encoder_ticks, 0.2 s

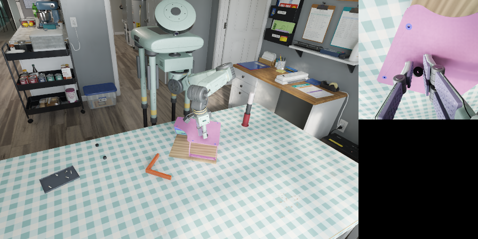R joints -33 116 89 94 69 103 39, 707 -89 147, -5 26 -97, -99 14 9, 17. Torso joints 555. Base. Camera 1458 -608 777, -76 38 -52, 43 90 3
1671,3370,3061,3115,2829,3224,2487,17,555,0,0,2048

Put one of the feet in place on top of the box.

1671,3369,3062,3117,2830,3223,2486,31,555,0,0,2048
